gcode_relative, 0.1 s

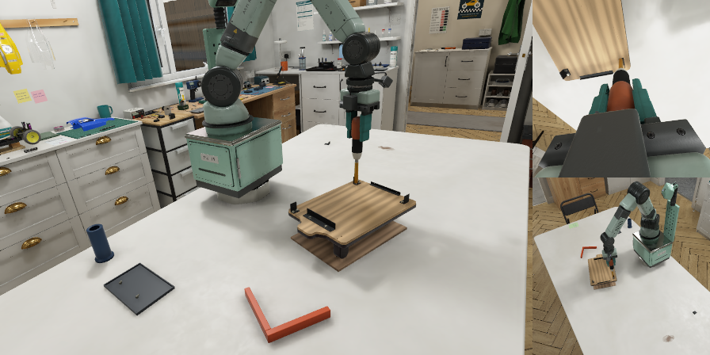R 392 68 237, 0 1 -100, -95 32 1, 34. Camera 717 -763 517, -57 71 -41, 80 59 -8

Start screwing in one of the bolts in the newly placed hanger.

G91 G1 X0.0 Y0.0 Z0.0 A0.0 B0.0 C0.0 S24.3
